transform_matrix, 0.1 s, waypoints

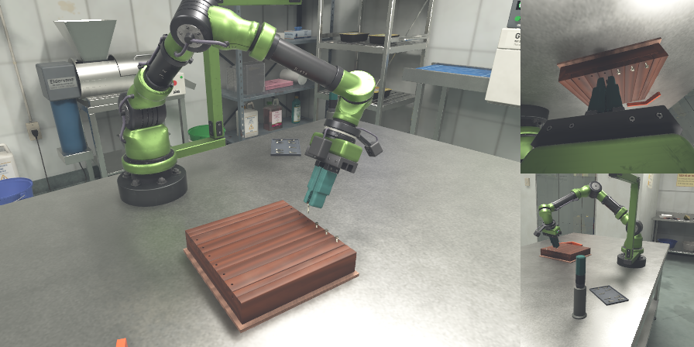R 415 155 92, 0 -46 -89, 99 -13 7, 6. Camera 847 -312 432, -72 56 -41, 62 78 -2
matrix: 0.148 0.989 0.004 0.415 0.877 -0.130 -0.463 0.155 -0.457 0.073 -0.887 0.092; gripper: 0.006

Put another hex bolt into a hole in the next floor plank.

matrix: 0.145 0.989 0.007 0.415 0.882 -0.126 -0.454 0.155 -0.448 0.072 -0.891 0.092; gripper: 0.000
